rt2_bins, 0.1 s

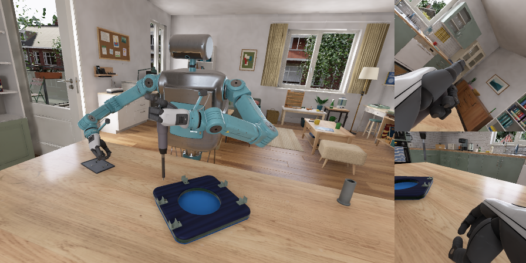R 431 -275 68, -21 58 -79, 93 37 3, 0, tips 18 36 107, 19 58 108, 7 44 74. L 594 30 369, -6 -100 6, -100 6 -2, 0, tips 65 -95 80, 22 -33 65, 5 -30 61. Base. Camera 1108 356 497, -91 -27 -30, -31 95 7

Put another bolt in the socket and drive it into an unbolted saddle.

0 124 116 122 111 120 128 253 128 128 128 128 128 128 128 128 128 136 141 125 128 129 129 255 128 128 128 128 128 128 128 128 128 128 128 128
